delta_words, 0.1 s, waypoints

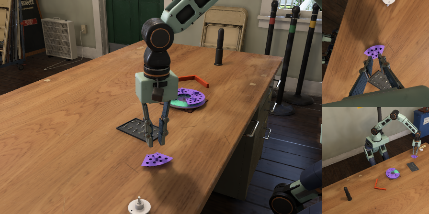R -11 428 718, -1 100 4, -95 0 -31, 21. Base. Camera 509, 0 42 91, 100 -1 0

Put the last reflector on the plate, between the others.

R right 0 tipnear 2 tipright 1 open 1 B500500500
